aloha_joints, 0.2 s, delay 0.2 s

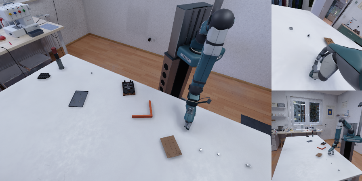R joints 43 51 124 -33 19, 431 -309 1, 17 11 -98, 54 -84 0, 13, tips 18 27 106, 18 67 108, 6 43 74. Torso joints 641. Base. Camera 709 -822 780, -63 31 -71, 43 90 2
[0.746, 0.882, 2.162, -0.576, 0.323, 0.14, 0.018, 0.027, 0.106, 0.018, 0.067, 0.108, 0.006, 0.043, 0.074, 0.641, 0.000, 0.000, 0.000]

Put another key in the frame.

[0.747, 0.883, 2.161, -0.577, 0.323, 0.06, 0.018, 0.032, 0.106, 0.018, 0.062, 0.108, 0.006, 0.043, 0.074, 0.641, 0.000, 0.000, 0.000]
